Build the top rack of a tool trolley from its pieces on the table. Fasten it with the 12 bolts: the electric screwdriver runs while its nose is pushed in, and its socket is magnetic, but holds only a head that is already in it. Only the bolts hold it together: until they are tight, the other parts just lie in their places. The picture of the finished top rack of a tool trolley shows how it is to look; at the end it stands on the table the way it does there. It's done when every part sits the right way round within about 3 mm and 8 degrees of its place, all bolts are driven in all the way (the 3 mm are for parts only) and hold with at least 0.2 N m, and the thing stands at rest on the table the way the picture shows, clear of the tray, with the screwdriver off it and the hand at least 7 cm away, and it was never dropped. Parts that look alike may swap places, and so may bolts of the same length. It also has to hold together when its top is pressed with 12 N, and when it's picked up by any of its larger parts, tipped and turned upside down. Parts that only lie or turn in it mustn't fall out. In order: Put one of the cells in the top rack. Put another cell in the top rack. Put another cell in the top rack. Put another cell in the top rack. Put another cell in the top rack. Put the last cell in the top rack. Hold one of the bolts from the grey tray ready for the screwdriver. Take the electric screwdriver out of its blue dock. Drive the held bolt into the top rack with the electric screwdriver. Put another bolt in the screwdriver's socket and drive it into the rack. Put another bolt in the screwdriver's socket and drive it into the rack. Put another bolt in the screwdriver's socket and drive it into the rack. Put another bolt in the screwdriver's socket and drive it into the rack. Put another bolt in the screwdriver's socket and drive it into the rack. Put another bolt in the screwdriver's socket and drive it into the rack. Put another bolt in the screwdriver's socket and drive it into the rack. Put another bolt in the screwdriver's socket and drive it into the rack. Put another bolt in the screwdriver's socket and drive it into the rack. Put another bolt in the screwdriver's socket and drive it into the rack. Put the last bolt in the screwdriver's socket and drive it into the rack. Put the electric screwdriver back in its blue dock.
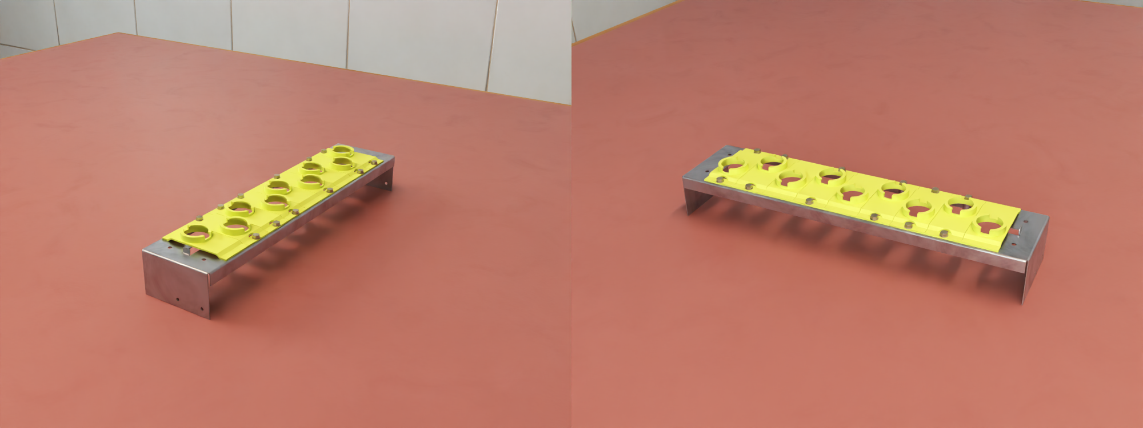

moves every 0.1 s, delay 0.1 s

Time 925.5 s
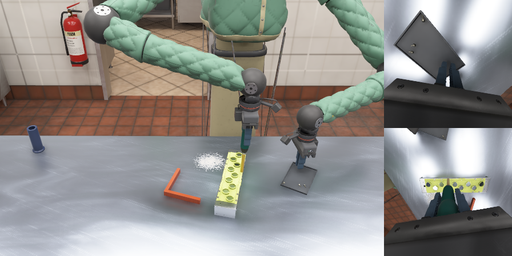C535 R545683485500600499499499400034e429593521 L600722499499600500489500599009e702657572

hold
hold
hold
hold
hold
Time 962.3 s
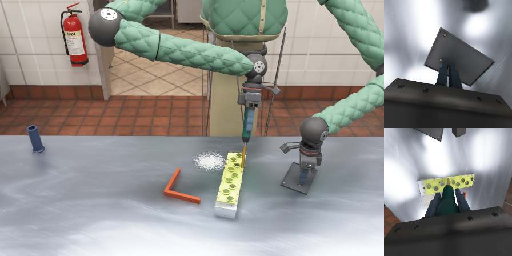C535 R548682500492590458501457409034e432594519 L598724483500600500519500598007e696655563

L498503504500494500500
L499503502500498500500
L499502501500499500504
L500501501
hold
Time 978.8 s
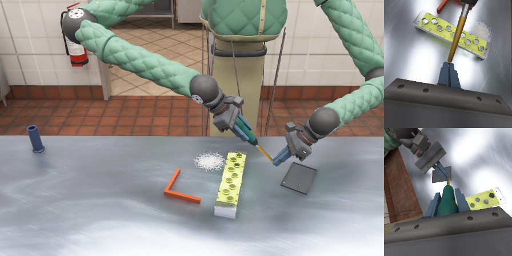C535 R545671477566575497466526410034e403601544 L569700476438578501501500600002e690664568

R504503502 L499498502500500500500
R504503502
L498496501
hold
hold
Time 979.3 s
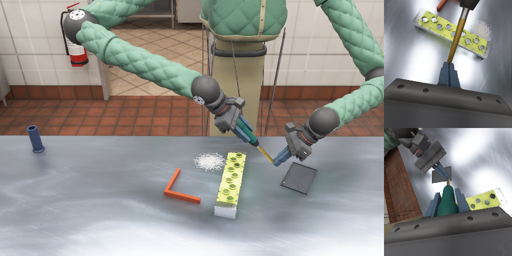C535 R546672477566575497466526410034e404602543 L570700476438579501501500600002e690664568

R501499501498498500500
R501498502491489500500
R500498502482479500500
R501499503474471500500
R501499502471467500500
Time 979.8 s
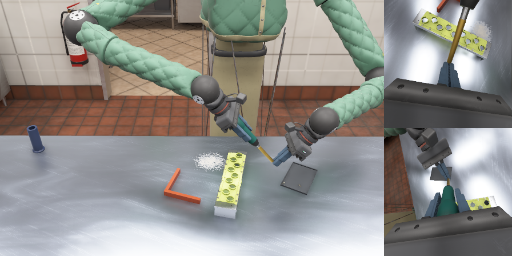C535 R545671477567575497485510402034e404603544 L569700476438579501501500600002e690664568

R501499502473468500500e505507498
R500499502476472500500
R500498502484481500500
R499497502493492499500 L500498501
R499496501498498500500
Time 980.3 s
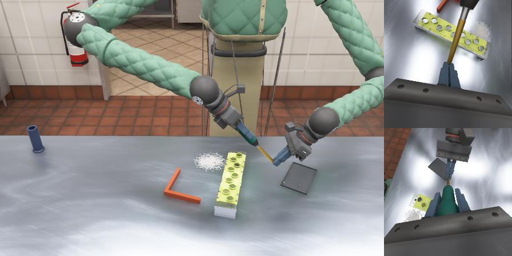C535 R545671477567574499529472409034e404605545 L569700476438578501501500600002e690663568

hold
hold
R500498501
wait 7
L501500501500500500514
L501500501500500500508
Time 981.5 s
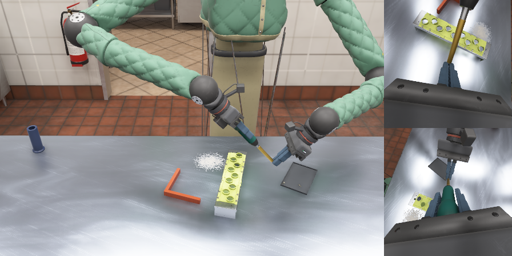C535 R545671477567574499529472409034e404605545 L569699476438578501501500600002e690664568

hold
hold
hold
R500497502 L501497501
R498496502 L503496501
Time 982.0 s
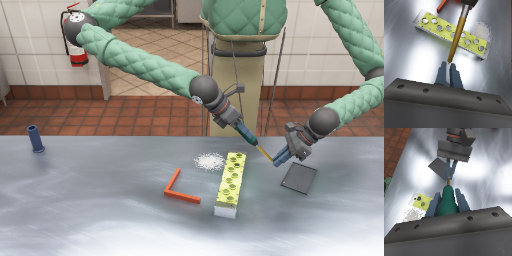C535 R545671477567574499529472409034e404605545 L569700476438578501501500600010e690664568

R496494502500501501500 L508497501
R494492503501501503500 L512499501499501499500
R491492505503503507500 L517504500497503497500
R489493507504505510500 L521509500495507495500
R488495508505507514500 L523515499491513491500
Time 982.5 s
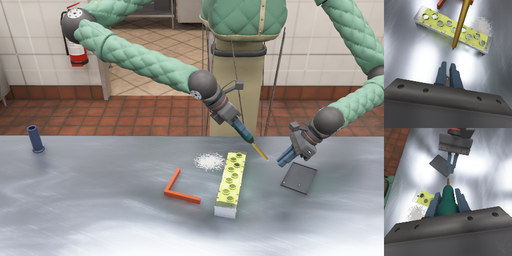C535 R541669478562578499528476407034e402602546 L575701476440580500504502600010e693662569

R488496510505508517500 L523518499488519487500
R489498511505509518500 L522518498487523483500
R489500511505510518500e513483482 L522517499487526482500
R489501511505511518500 L520516499488528481500
R490502512504511518500 L520516500490529481500
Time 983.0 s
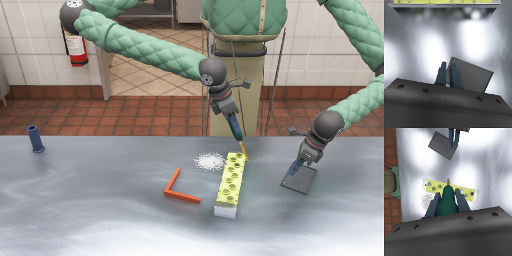C535 R534669483533594498516493402034e405591539 L587711475466594501548517586010e697654563

R491505512503510518500 L519516499492530481500
R492508511502510517500 L519516499494529481500e492484476
R493511510501509515500 L517515499496525484500
R495512508501507512500 L513513500498519488500
R497510506500504508500 L508511501499513492500
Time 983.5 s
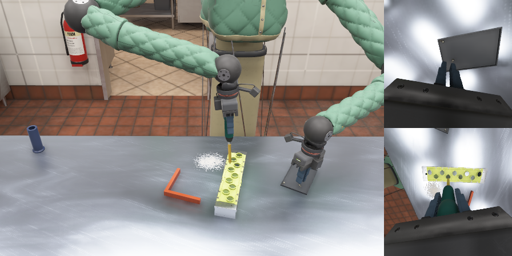C535 R530674488508600498502498400034e411588533 L595719474493600501583505556010e696648555

R498506504500502504500 L504506501500507495500
R499502502 L502503501500503498500
R499499501
hold
hold
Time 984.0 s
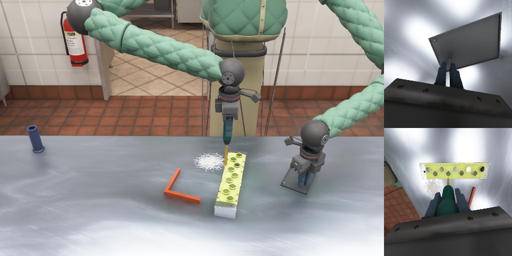C535 R529677488503600498499499400034e413588531 L596722474499600500588500548010e695647553

hold
R500498501500500501500
hold
hold
hold
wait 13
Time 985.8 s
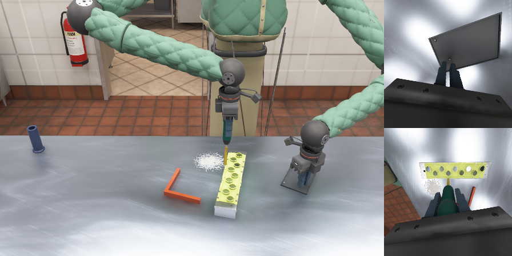C535 R529677488502600499499499400034e414588531 L596722474499600500588500548010e695647553

hold
hold
hold
hold
hold
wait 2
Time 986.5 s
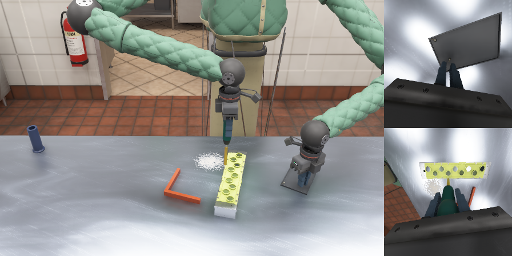C535 R529677488502600499499499400034e414588531 L596722474499600500588500548010e695647553

hold
hold
hold
hold
hold
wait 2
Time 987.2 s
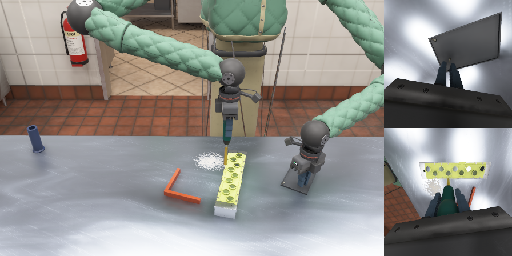C535 R529677488502600499499499400034e414588531 L596722474499600500588500548010e695647553

hold
hold
hold
hold
hold
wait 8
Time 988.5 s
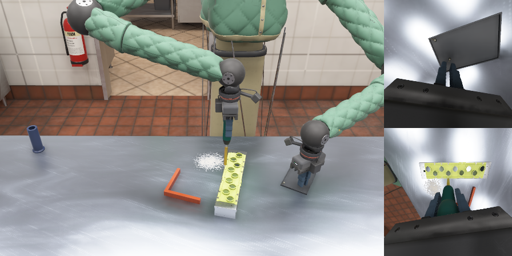C535 R529677488502600499499499400034e414588531 L596722474499600500588500548010e695647553

hold
hold
hold
hold
hold
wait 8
